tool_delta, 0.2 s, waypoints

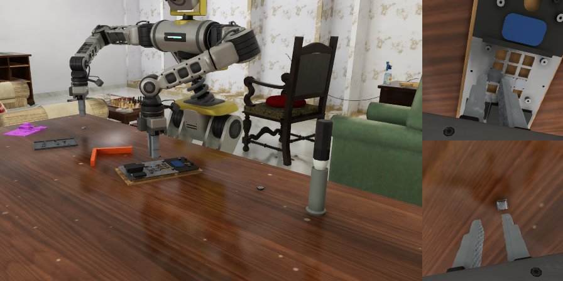R -545 370 1663, 0 100 0, 15 0 -99, 25. L -171 381 1162, 0 100 1, 47 1 -88, 16. Base. Camera 1194, 0 28 96, 100 -2 0

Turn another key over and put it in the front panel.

R500500500 L499501512499500500495 B500500500
